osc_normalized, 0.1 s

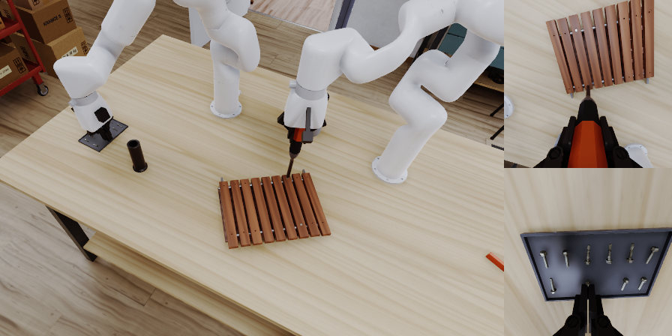R 417 -615 30, -2 17 -99, -100 7 3, 2. L 300 22 246, 0 1 -100, 40 -92 -1, 30. Camera 958 134 887, -59 -21 -78, -42 90 8

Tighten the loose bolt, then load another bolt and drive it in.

[0.000, 0.000, 0.000, 0.000, 0.000, 0.000, 1.00, 0.001, 0.000, -0.014, 0.000, 0.000, 0.000, 1.00]
